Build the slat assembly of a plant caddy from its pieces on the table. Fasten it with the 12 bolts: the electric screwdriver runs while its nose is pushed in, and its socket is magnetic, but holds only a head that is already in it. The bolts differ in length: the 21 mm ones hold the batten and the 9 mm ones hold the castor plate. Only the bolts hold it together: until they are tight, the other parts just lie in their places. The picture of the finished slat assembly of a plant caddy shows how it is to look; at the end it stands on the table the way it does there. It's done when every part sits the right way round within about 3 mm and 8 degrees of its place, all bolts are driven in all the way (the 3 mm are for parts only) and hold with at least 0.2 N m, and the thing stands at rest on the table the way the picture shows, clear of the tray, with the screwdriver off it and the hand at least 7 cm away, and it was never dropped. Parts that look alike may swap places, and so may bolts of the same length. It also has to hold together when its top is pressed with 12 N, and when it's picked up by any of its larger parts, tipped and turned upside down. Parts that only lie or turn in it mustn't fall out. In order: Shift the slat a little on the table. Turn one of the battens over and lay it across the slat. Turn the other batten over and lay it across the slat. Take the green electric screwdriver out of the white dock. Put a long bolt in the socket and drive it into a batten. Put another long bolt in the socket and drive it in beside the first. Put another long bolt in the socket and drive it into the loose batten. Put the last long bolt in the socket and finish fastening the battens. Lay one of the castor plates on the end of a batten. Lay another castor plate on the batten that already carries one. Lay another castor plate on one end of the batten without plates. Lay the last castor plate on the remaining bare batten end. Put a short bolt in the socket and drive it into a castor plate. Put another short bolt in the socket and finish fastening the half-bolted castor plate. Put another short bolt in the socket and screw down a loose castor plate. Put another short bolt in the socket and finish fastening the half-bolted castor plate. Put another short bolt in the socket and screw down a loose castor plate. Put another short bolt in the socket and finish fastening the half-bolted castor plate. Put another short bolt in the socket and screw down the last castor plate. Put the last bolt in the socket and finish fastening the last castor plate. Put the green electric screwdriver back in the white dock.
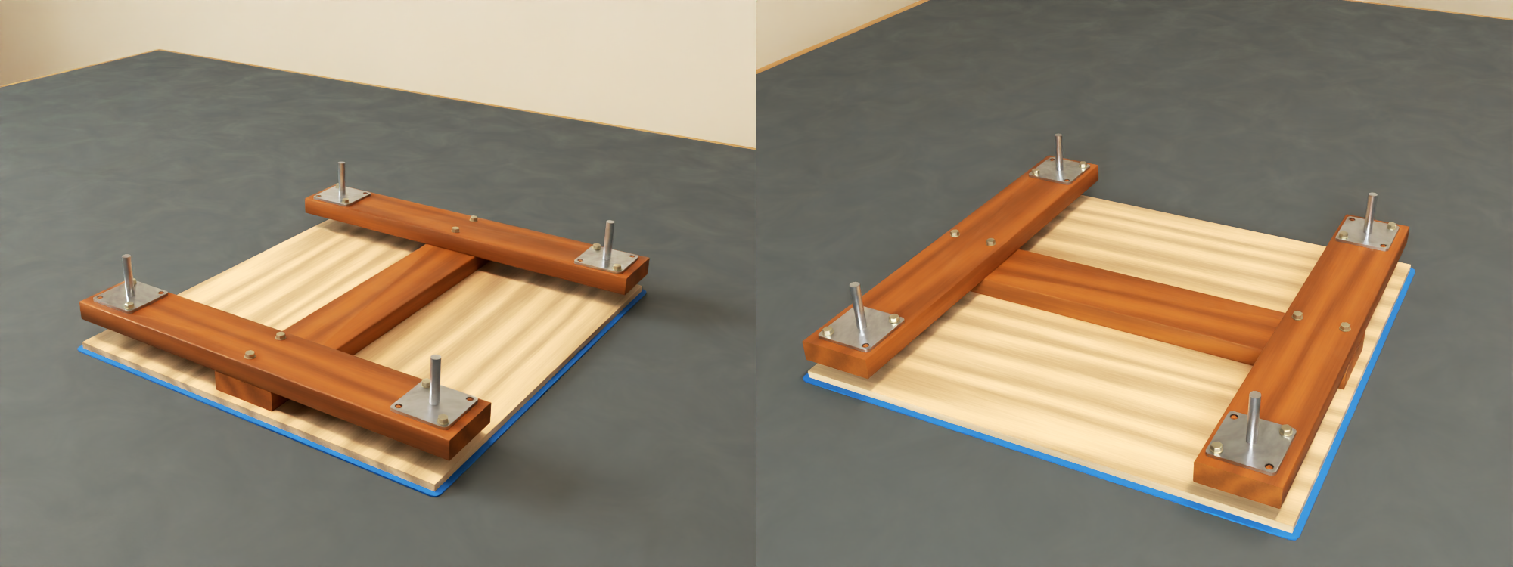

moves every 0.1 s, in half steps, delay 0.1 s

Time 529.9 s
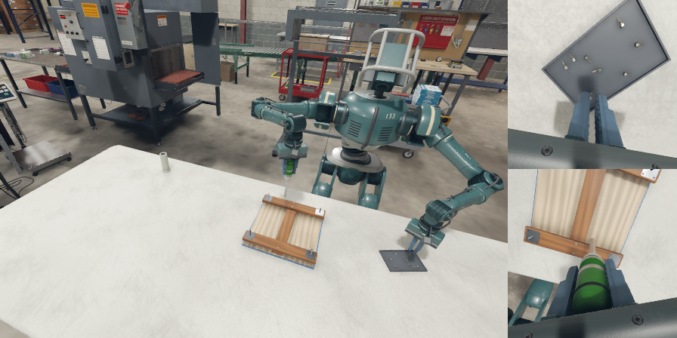C534 R542643457499600500402499483031e513601524 L667698406500600501433499574009e733637441

L500530502
L500528500500498500500
L500522498
L502516500500498500500
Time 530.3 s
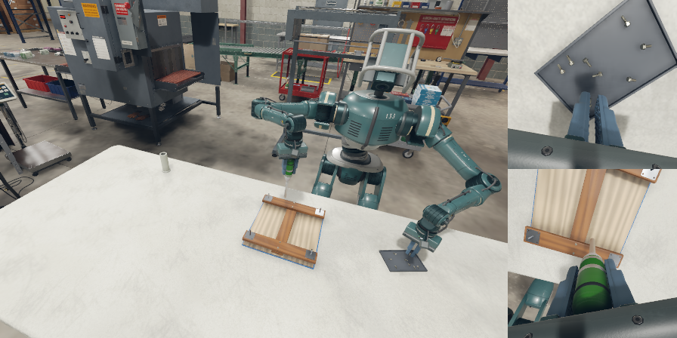C534 R542643457499600500402499483031e513601524 L667704406500600501432499573009e732640442

L500512500
L500512500
L500510500
hold
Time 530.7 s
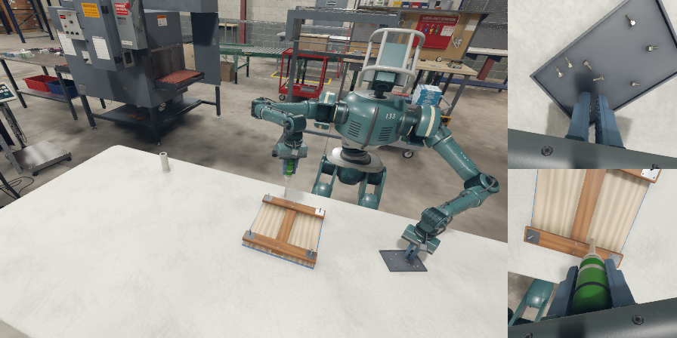C534 R542643457499600500402499483031e513601524 L667706406500600501431499573009e732641442

hold
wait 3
L500502500500500500492
hold
hold
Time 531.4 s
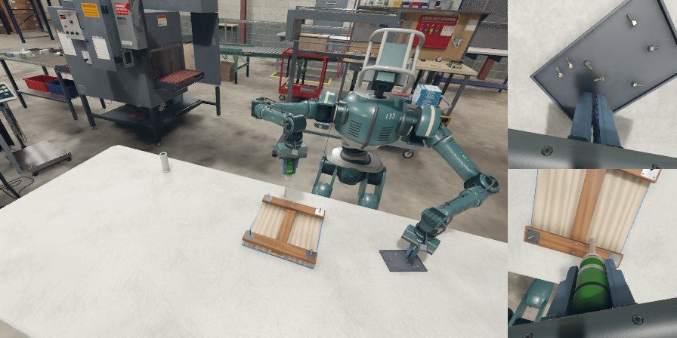C534 R543643457499600500402499483031e513601524 L667706406500600501431499573002e732641442

hold
hold
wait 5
L500492502
L498472502
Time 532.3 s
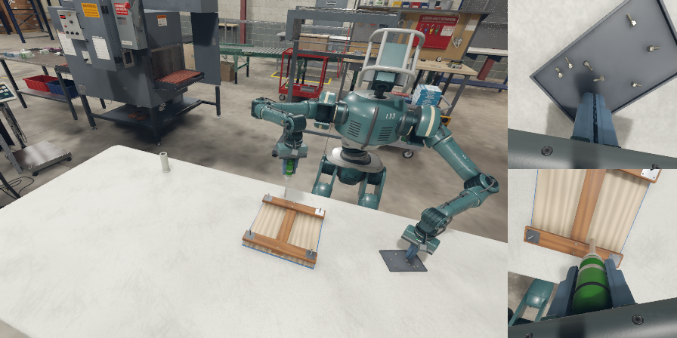C534 R542643457499600500402499483031e513601524 L667706406500600501431499573002e732641442

L490456503502492504500e506482495
L477458510509474515500
L468464517514458523500
L462468519516452527500
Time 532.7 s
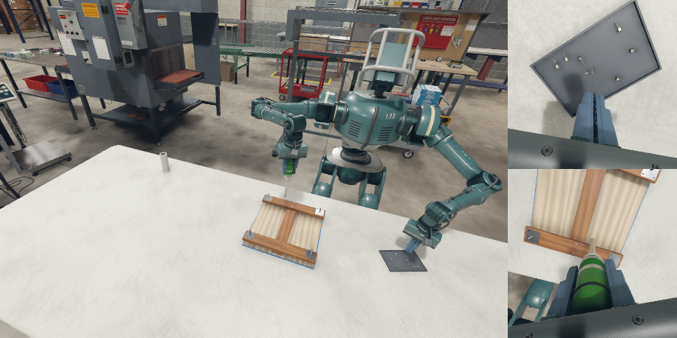C534 R542643457499600500402499483031e513601524 L662697408489599506420488558002e733638442

L456470520518450528500
L454472520520450528500
L456474520522450528500
L458474521528452526500
